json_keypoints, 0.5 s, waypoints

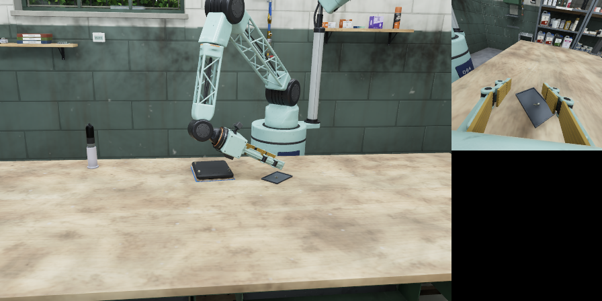R 463 -240 67, 7 90 -42, 100 -7 1, 90. Base. Camera 1873 -915 580, -91 30 -29, 31 95 2
{"arm": {"points": [454.2, -347.9, 117.3, 407.6, -235.5, 66.1, 517.5, -243.6, 67.0]}, "base": [0.0, 0.0, 0.000]}

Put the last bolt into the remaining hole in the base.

{"arm": {"points": [520.6, -331.4, 160.5, 431.7, -264.6, 89.2, 528.8, -213.8, 101.0]}}
